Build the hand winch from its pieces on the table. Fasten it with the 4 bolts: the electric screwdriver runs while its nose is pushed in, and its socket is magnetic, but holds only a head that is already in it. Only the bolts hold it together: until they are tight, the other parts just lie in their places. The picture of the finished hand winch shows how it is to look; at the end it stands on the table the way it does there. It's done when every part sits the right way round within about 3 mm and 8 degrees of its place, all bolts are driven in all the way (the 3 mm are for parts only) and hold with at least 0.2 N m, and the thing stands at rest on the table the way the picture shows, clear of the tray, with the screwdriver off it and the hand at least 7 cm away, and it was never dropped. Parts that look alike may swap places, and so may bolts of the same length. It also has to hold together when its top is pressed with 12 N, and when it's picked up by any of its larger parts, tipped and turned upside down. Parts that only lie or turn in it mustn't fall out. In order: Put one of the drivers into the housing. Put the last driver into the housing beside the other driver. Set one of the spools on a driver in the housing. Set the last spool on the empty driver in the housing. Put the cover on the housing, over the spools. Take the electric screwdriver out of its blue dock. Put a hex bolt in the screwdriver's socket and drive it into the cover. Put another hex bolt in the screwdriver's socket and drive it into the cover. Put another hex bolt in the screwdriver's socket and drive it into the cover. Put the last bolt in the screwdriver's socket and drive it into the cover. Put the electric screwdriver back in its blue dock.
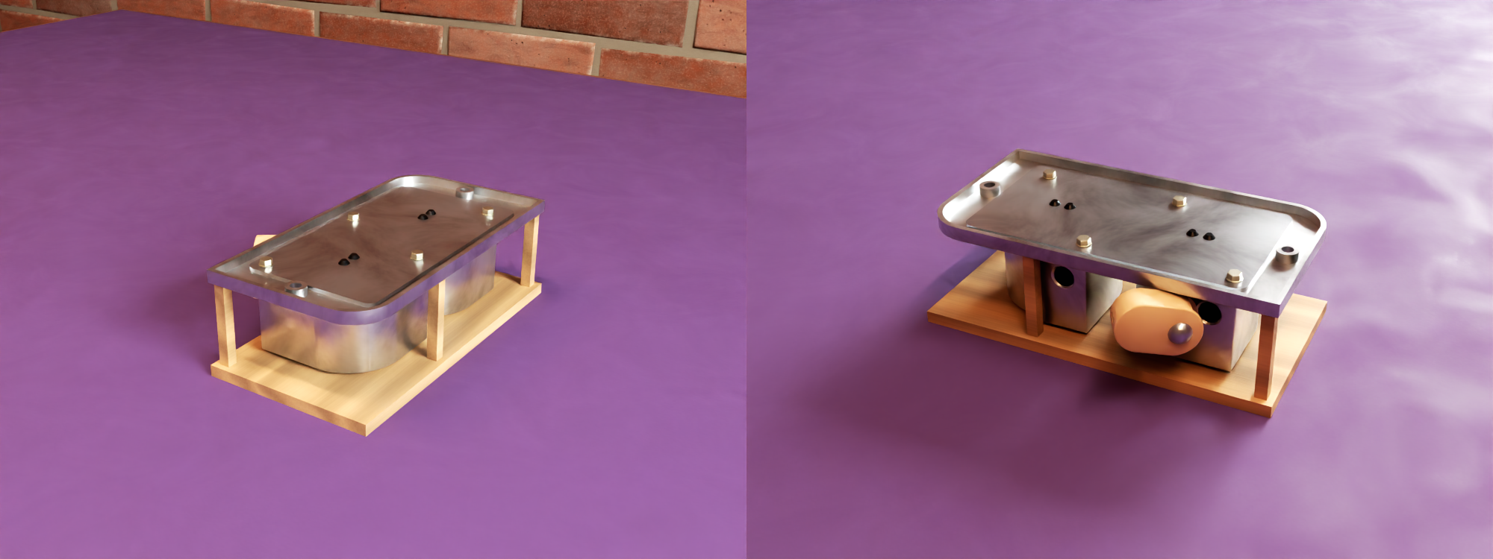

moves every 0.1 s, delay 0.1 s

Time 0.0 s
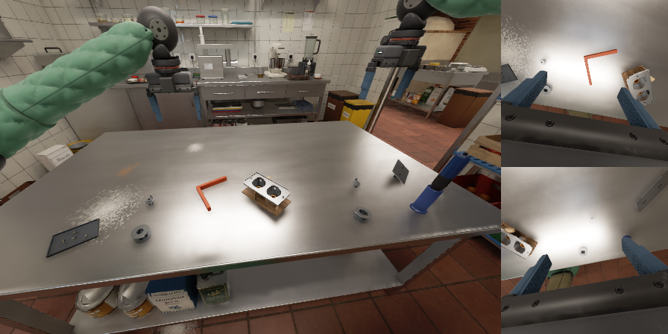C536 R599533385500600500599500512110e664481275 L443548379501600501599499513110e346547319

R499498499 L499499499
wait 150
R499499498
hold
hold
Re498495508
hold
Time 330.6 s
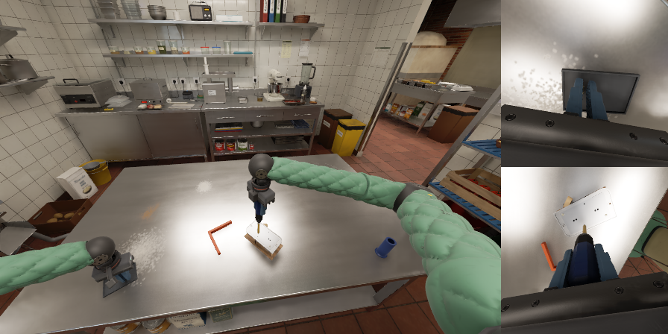C536 R509636361500600500559500419032e632602342 L374693320499600500410499457008e306571237

L501502499
L501501499
L501502499
L501498499
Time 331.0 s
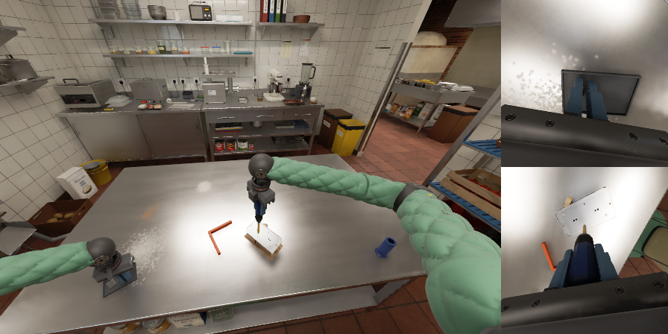C536 R509636361500600500559500419032e632602342 L374694320499600500410499457008e306571238

hold
hold
hold
hold
hold
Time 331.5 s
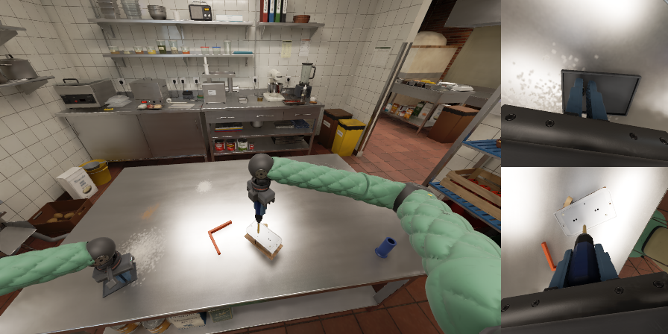C536 R509636361500600500559500419032e632602342 L375694320499600500410499457008e306571238

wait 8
L501499499500500500492
hold
hold
hold
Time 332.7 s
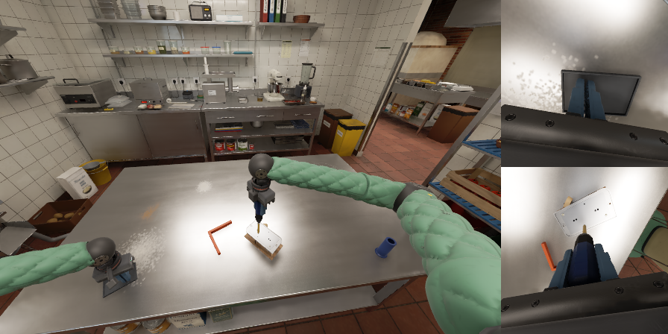C536 R509636361500600500559500419032e632602342 L375694320499600500410499457002e306571238

hold
hold
hold
hold
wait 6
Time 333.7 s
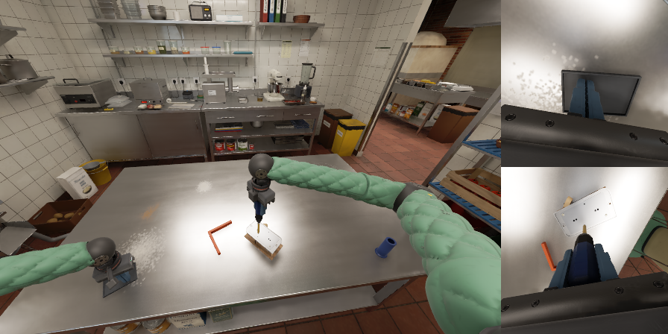C536 R509636361500600500559500419032e632602342 L375694320499600500410499457002e306571238

hold
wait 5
R501498499
R500500498
R500502498
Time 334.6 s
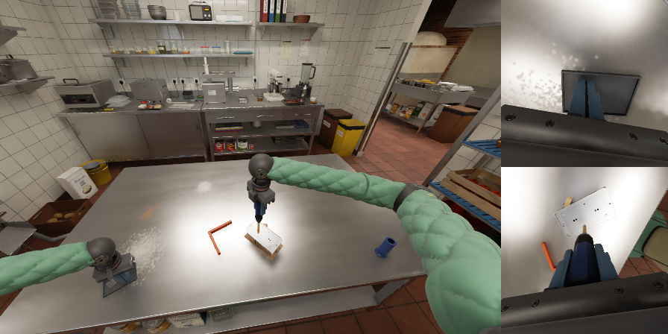C536 R509636361500600500559500419032e632602342 L375694320499600500410499457002e306571238

R500503498
R500503498
R501504499
R501504499
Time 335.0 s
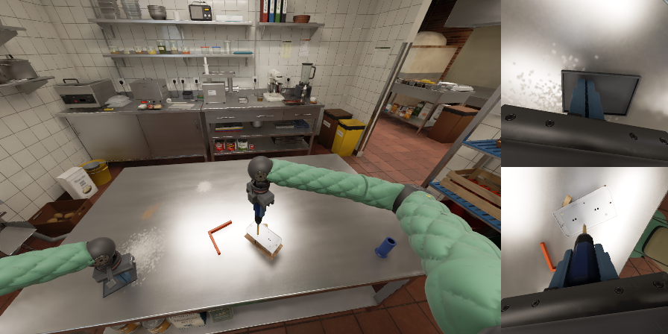C536 R508638361500600500559500419032e632604342 L375694320499600500410499457002e306571238

R501502499
R501501499
R502501499
R502500499
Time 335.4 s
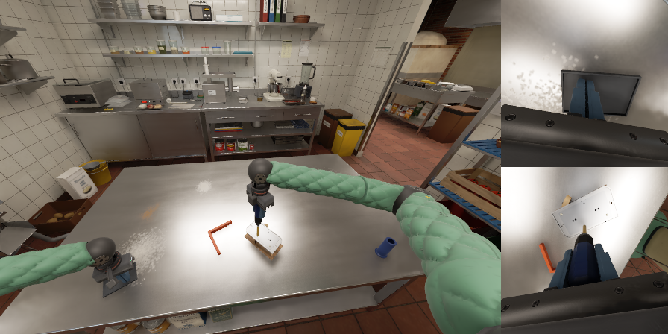C536 R508641361500600500559500419032e632605341 L375694320499600500410499457002e306571238

R501500499
R501500499
R501501499
R501501499
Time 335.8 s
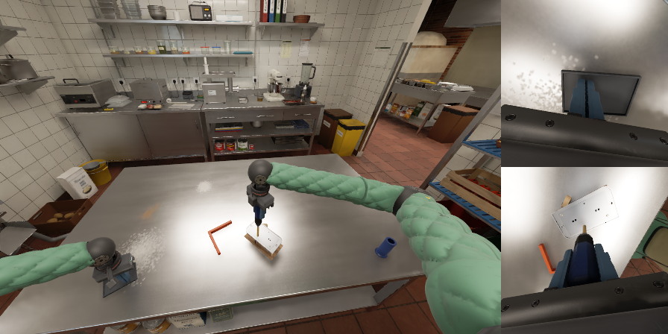C536 R509642361500600500559500419032e632605341 L375694320499600500410499457002e306571238

R501501499
R501500499
R501500499
R501498499
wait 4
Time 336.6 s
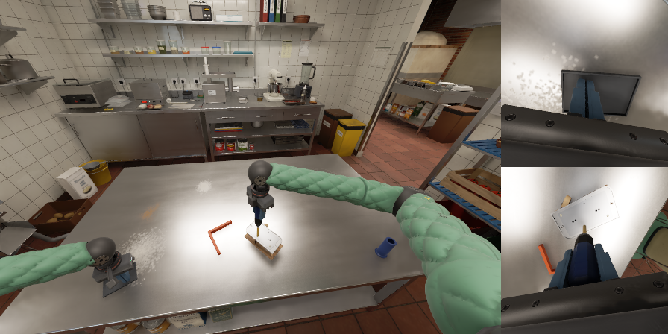C536 R509643361500600500559500419032e632606341 L375694320499600500410499457002e306571238

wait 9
R502501499
R502503499
R502505499
R501505499
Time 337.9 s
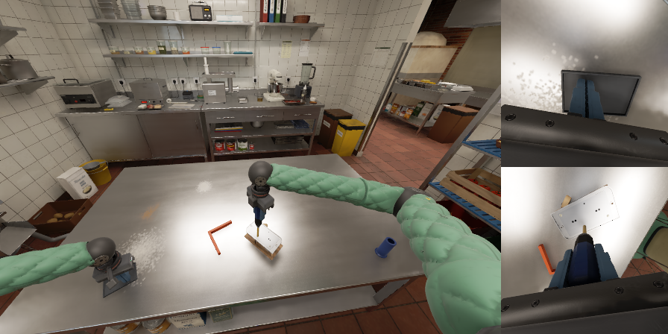C536 R509643361500600501559500419032e632606341 L375694320499600500410499457002e306571238

hold
R501503499
R501504499
hold
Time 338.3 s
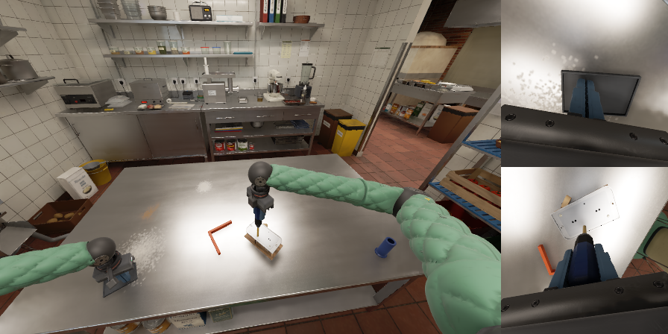C536 R509644361500600500559500419032e632606341 L375694321499600500410499457002e306571238

hold
hold
hold
hold
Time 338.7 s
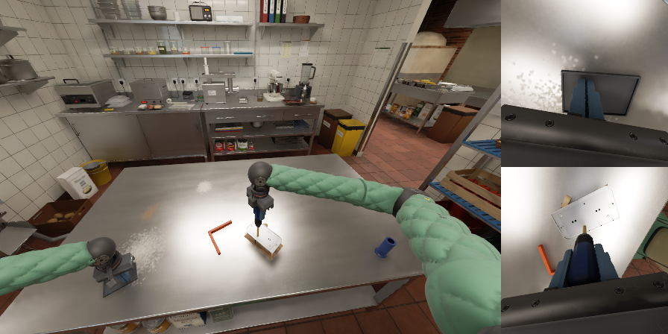C536 R509644362500600500559500419032e632606341 L375694321499600500410499457002e306571238

R502504499
hold
hold
hold
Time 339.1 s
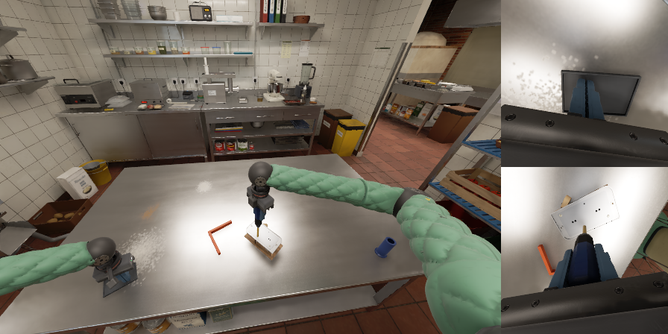C536 R509644362500600500559500419032e632606341 L375694321499600500410499457002e306571238

hold
R501504499
hold
hold
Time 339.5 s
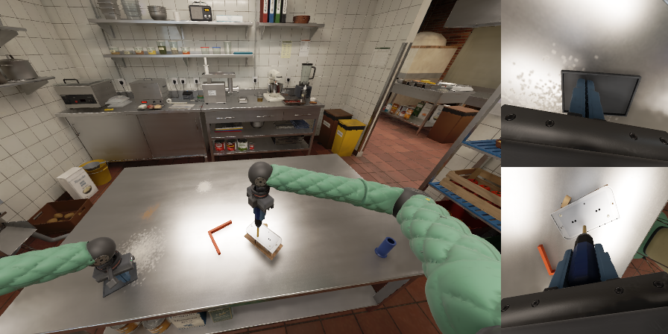C536 R509644362500600500559500419032e632606341 L375694321499600500410499457002e306571238

hold
hold
hold
hold
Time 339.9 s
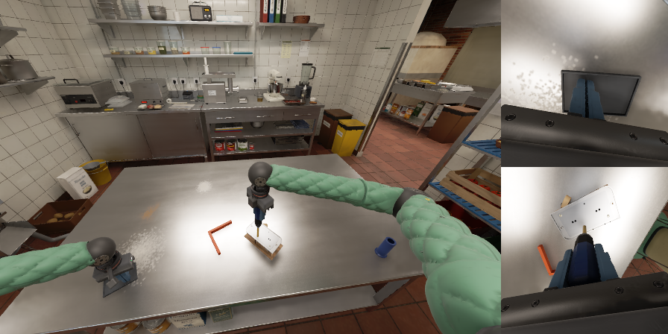C536 R509644362500600500559500419032e632606341 L375694321499600500410499457002e306571238

R501504499
hold
hold
hold
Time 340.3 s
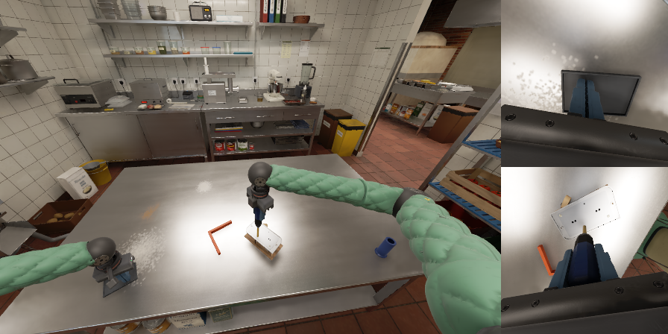C536 R509644362500600500559500419032e632606341 L375694321499600500410499457002e306571238

R502504499
hold
hold
hold
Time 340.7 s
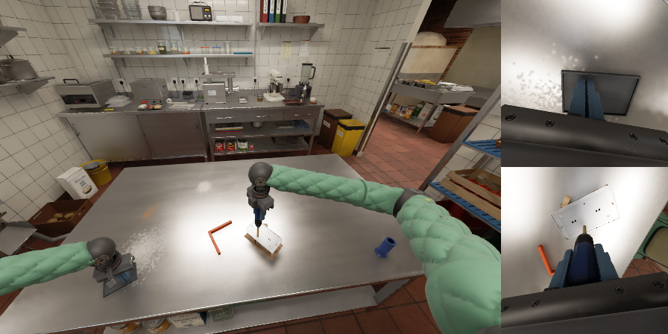C536 R509645362500600500559500419032e632607341 L375694321499600500410499457002e306571238

R501504499
hold
hold
hold
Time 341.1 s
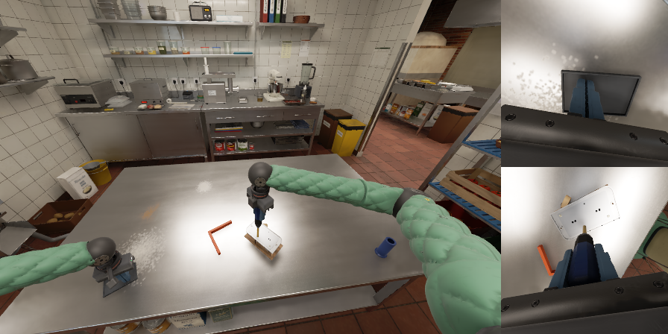C536 R509645362500600500559500419032e632607341 L375694321499600500410499457002e306571238

hold
R501504499
hold
hold
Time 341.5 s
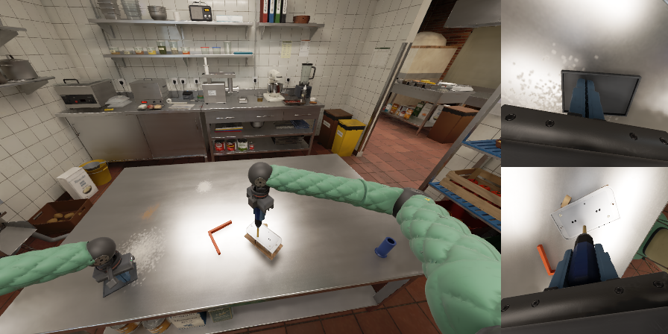C536 R509645362500600500560500420032e632607341 L375694321499600500410499457002e306571238

hold
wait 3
Re468598462
hold
hold
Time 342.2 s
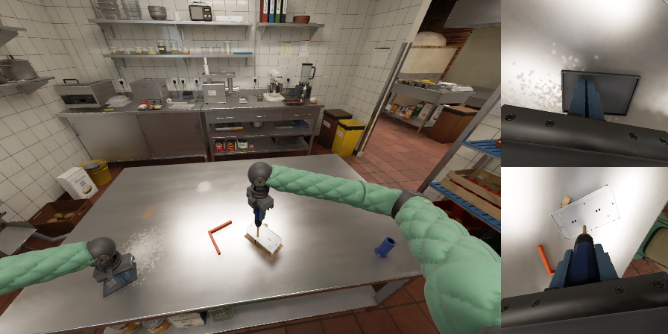C536 R509645362500600500560500420032e630612339 L375694321499600500410499457002e306571239

R504505499
hold
hold
R501503499 L501497500
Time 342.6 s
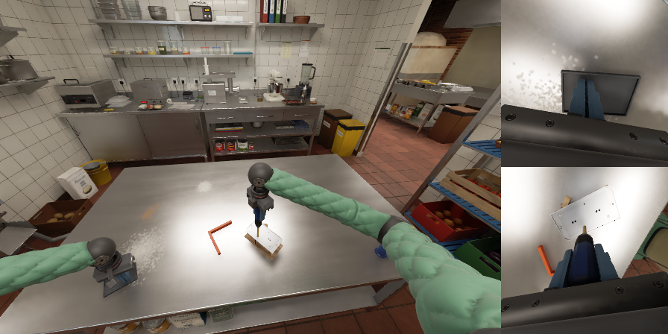C536 R509645362501600500559500419032e624631331 L375695321499600500410499457002e307571239

R501501499e501494504 L501494500
R501496499e504485509 L501488499500498500500
R501488499e505477513 L502481500500495499500
R498482498500496502500e505471516 L506478502500485498500
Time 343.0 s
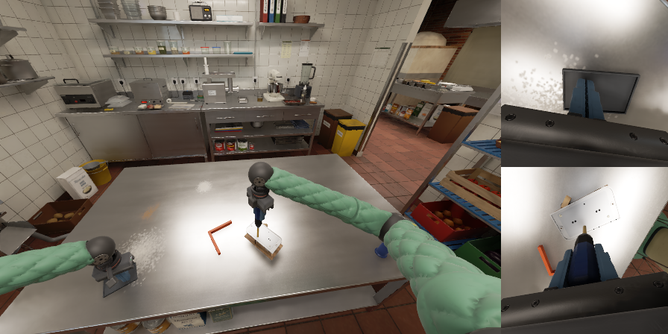C536 R509644362500600500559500419032e626627333 L375692321499600500410499456002e306571237

R495473498500490504490e506466517 L510481505499471497500
R492470498500483507490e508463516 L514486508499461495500
R488469498501477511490e506472511 L516489510498456494500
R484470497502472513490 L517491510497452494500
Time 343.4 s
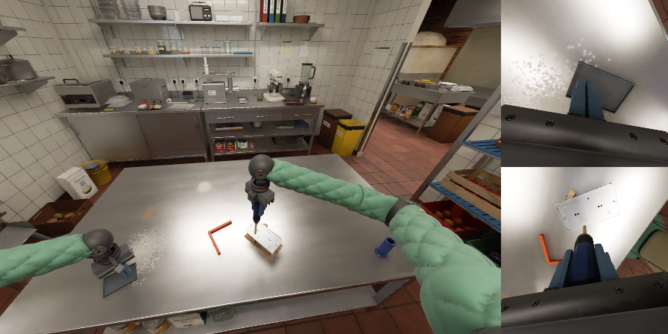C536 R506636361495600500570503429032e629614339 L378685323505600500433503426002e306569236

R480475496503470513500 L517490510496451494500
R475482496504470514500 L516490510495452493500
R470490496506471514500 L516490510494452493500
R467495496507472514500 L516490511493451493500e502502514
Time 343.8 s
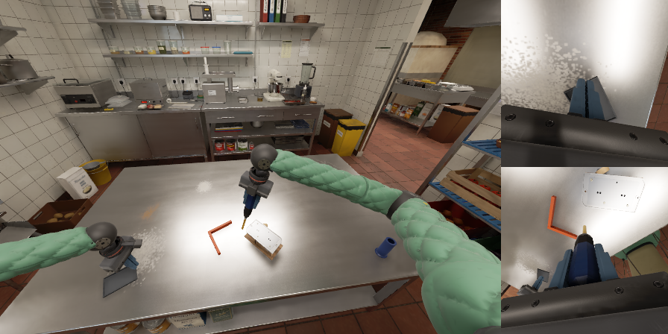C536 R497626360476597497591521464032e629610341 L385681328514599501499501400002e306570238

R467497496508473514500 L516490510492453493500
R467497496510473514500e482520499 L516489511490454493500
R466496495512473515500 L517489510489453493500
R466497494512474515500 L517490511488453493500
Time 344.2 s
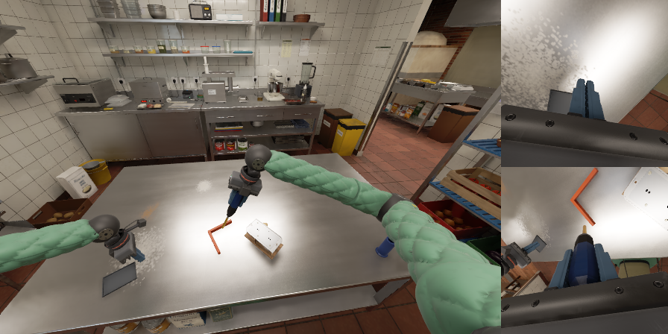C536 R484624359461592495592539501032e623615341 L391676332522597502558488419002e307569242

R467498495513475514500 L517491509488454492500
R467496496515475514500 L517489510487454492500
R467496495516477515500 L516489510485454492500
R469497495514480514500 L516490511484455492500
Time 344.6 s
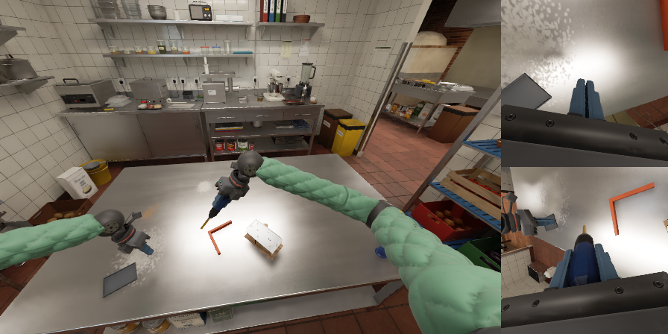C536 R467624357443582493569553549032e616623341 L398673338533594504594468488002e308572245

R473500496513483512500 L516490511483454492500e503502515
R478502497510488508500e485510500 L517490511482455492500
R482506496506493505500 L517489511481455492500
R486506497503496503500 L517489510480456492500
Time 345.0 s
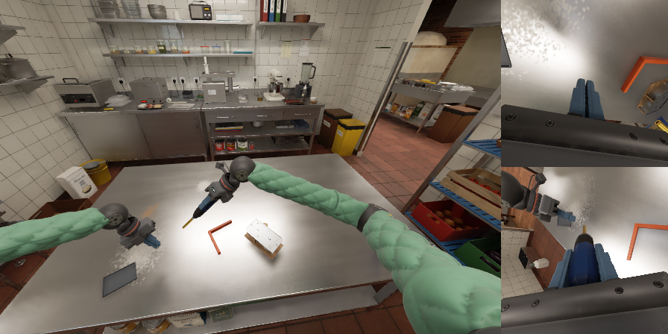C536 R455624355432573491545551573032e610628341 L405669343541591505573464557002e309571249

R491507497 L517491509479457492500
R495503498501500501500 L516489510480459492500
R498501498 L515490509480462492500
R500500498 L511492506485471494500
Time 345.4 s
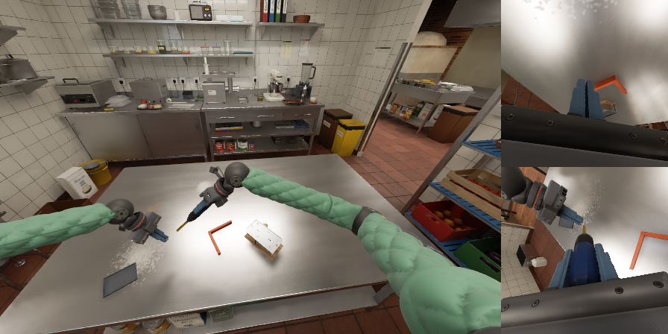C536 R450628354430571491541550576032e606631341 L412666347548587507518483597002e310573253

L507495503491483497500
R500499498 L504497500495491498500
R500498499
L501498499
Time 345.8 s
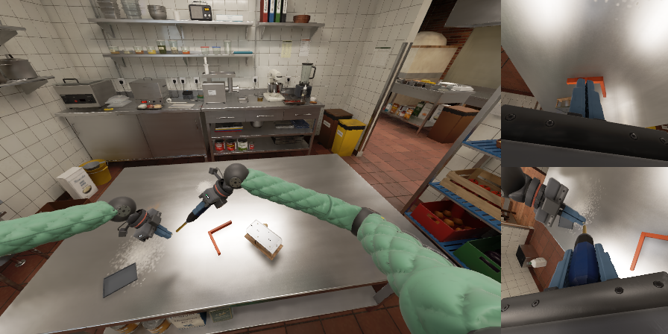C536 R449629354430571491541550576032e606631340 L415664349552585507487499599002e310574254

R502497499500500501500
hold
hold
R501498499
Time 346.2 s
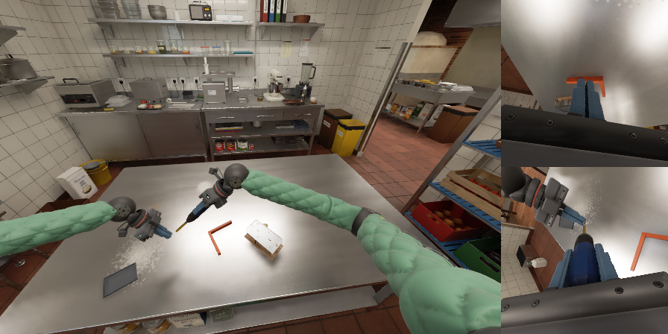C536 R449629354430571491541550576032e606631340 L415664349552585508486500599002e310574254

hold
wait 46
R500498499
R498498499
R497498500
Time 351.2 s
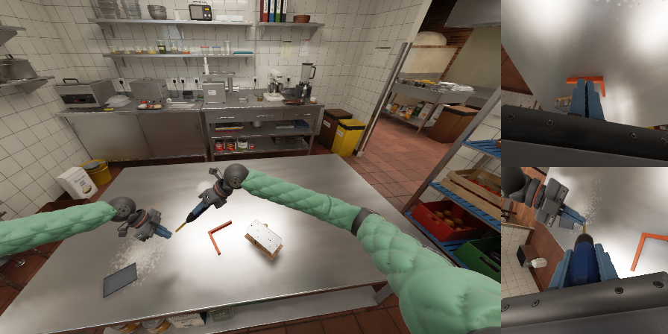C536 R449629354430571491541550576032e606631340 L415664349552585507487499599002e310574254

R497500499
R497501498
R497501498
R498501499
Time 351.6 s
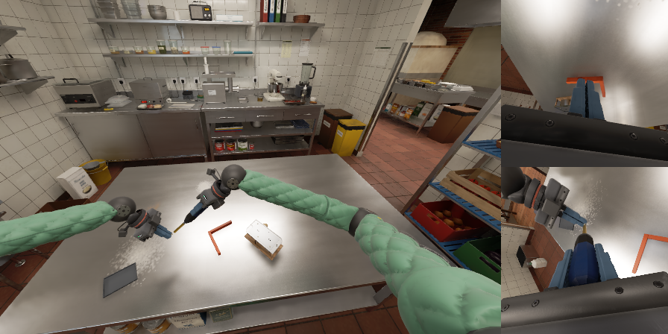C536 R447630354430571491541550576032e604632341 L415664349552585507487499599002e310574254

R498502499
R497502499
R497502499
R498501499 L501498499
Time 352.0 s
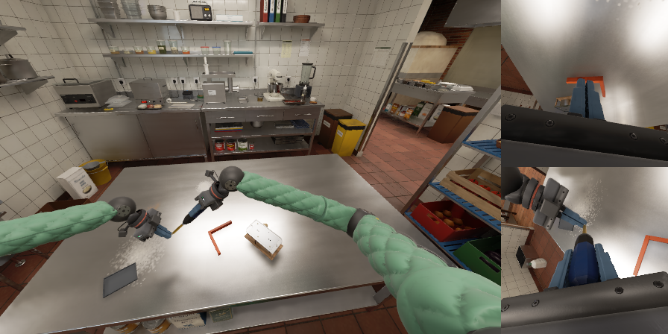C536 R445632354430571491541550576032e602633341 L415664349552585507487499599002e310574254

R499500499
R499499498
R499499498
R500499498
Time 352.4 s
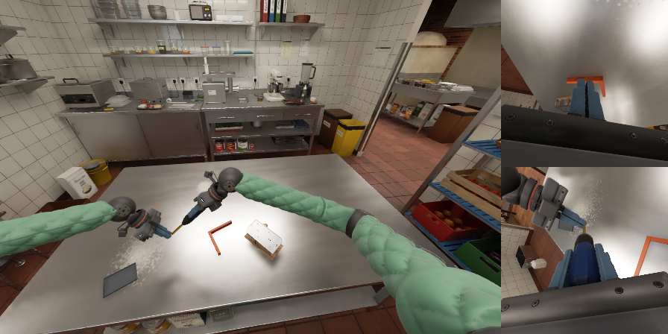C536 R444633354430571491541550576032e601634341 L415664349552585507487499599002e310574254

R500500499
R500500499
R502498499 L501497499
R502497499
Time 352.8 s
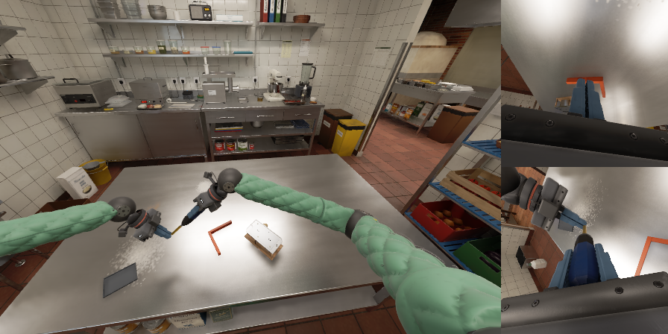C536 R444633354430571491541550576032e601634340 L415664349552585507487499599002e310574254

hold
hold
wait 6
R501498499497502500500
R501498498492508499500
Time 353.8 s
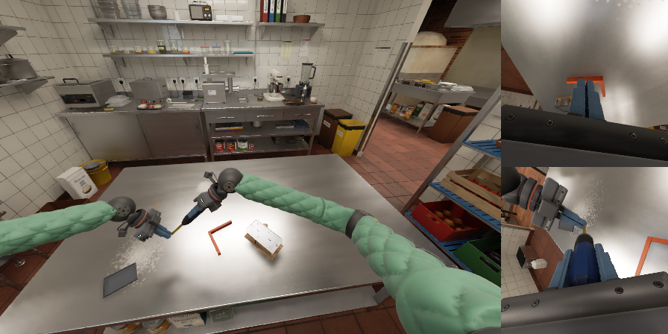C536 R444633354430570491540551576032e601634340 L415664349552585507487499599002e310574254

R500498498488512498500
R500498499486513498500
R501498499486514499500
R501499498486514499500
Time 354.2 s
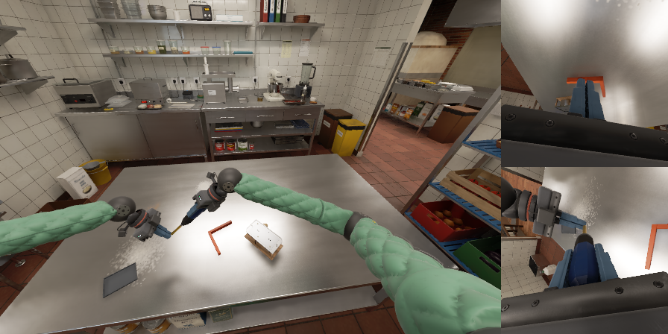C536 R444633354430571491551558563032e600636339 L415664349552585507487500599002e310574254

R501499499485515499500
R501498499482517498500
R501498499480519498500
R500498498479521498500
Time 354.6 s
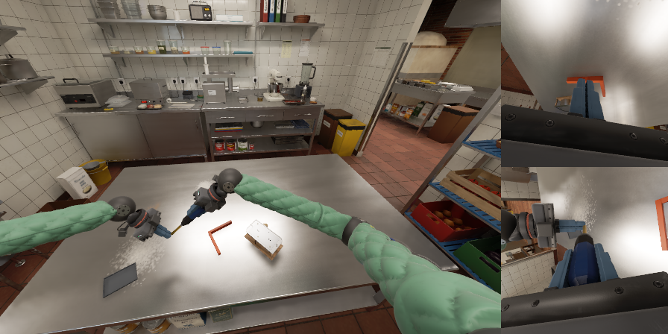C536 R444633354430571491566569530032e598641337 L415664349552585507487499599001e310574254

R500498498478522498500
R500498499477523498500
R501498499477522498500
R500498499477523498500
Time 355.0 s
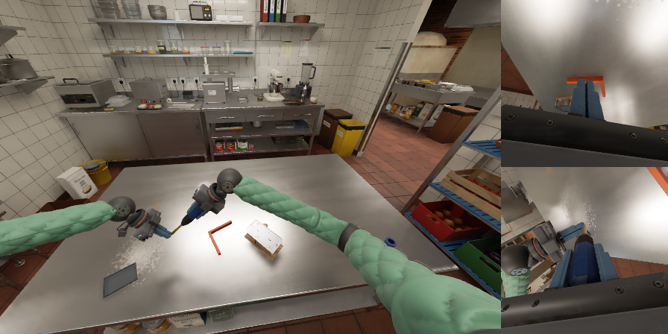C536 R443634354430571492572569490032e595646333 L415664349552585507487499599001e310574254

R500499499477523499500
R501498499478522499500
R500498498478522499500
R500498498480521499500
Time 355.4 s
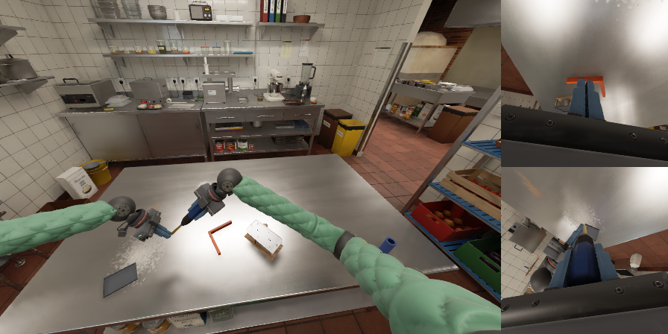C536 R444634354430571491563554444032e591652329 L415664349552585507487499599001e310574254

R500498499484516499500
R500498499492508500500
hold
R501498499500500502500
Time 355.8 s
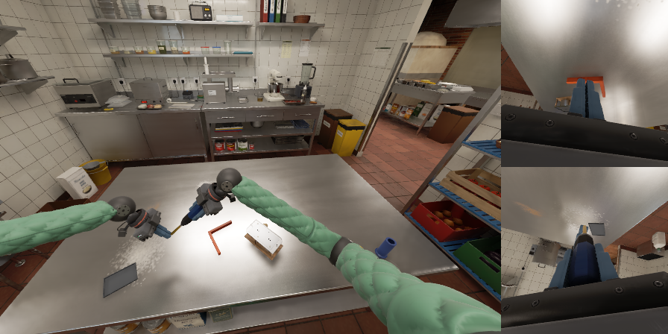C536 R444634354431572491546534418032e587656326 L415664349552585507487499599002e310574254

hold
Re485513489
L502499499500500500514
L501500499500500500508
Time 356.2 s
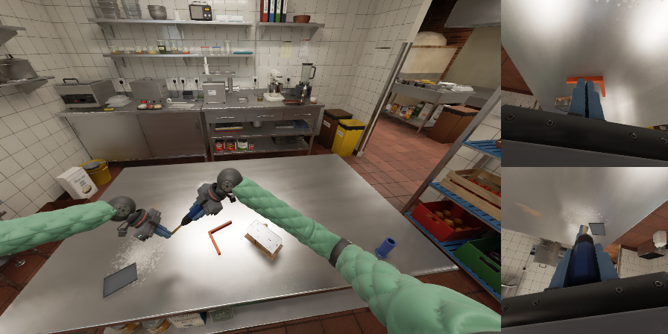C536 R444634354431572491545533417032e585658324 L415664349552585507487499599002e310574254

R500497499 L502499499
hold
hold
hold
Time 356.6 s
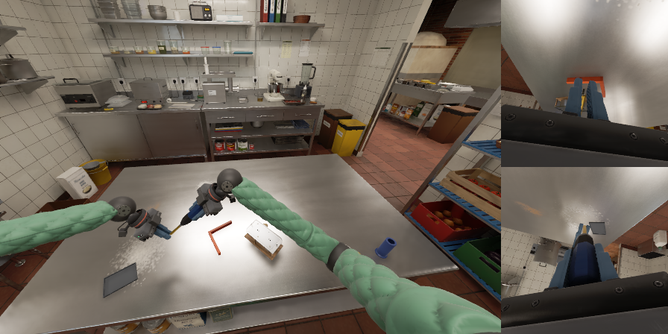C536 R443634354430571491545534417032e585659323 L415664350552585507487500599009e311574255

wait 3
R503496499
R506493500
R512489501500500500500
R521488502500500498500 L502497500
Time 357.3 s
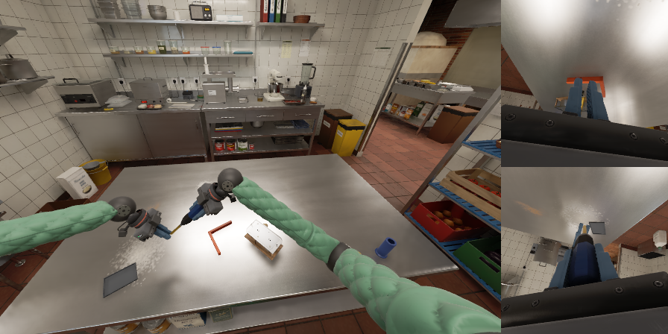C536 R444633354430571491545534418032e585659323 L415664349552585507487500599009e311574255

R533490504501500494500 L505494500501501502500
R543493506502500490500 L511487501501503505500
R550497508502500487500 L519477504501505509500
R555501509502500484500 L526469506502507512500
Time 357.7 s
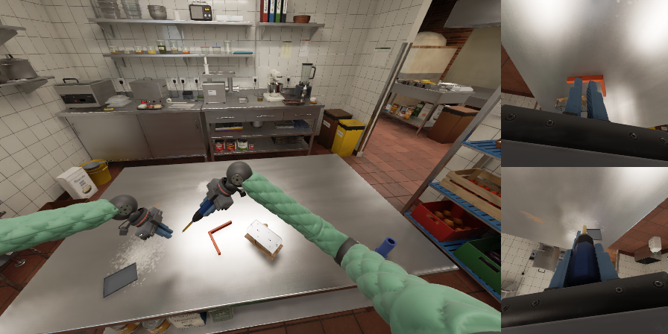C536 R457630356437577492548531418032e594654326 L417662350549587507488498599009e311573257

R556502508502500483500 L529465508502507514500
R556501508502500484500 L530462508502508515500e517486548
R556500508502500484500e537466511 L530460508501509515500
R557500509502500483500e545451513 L531460508500509515500
